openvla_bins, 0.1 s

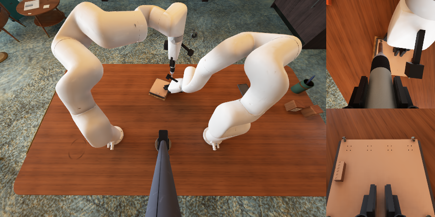R 30 -160 876, -71 -2 71, 40 -83 38, 10. L 61 -292 717, 0 42 91, -27 87 -41, 31. Camera 786, 0 -42 -91

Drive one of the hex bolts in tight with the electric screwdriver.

128 128 128 128 128 128 29 128 128 128 128 128 128 0
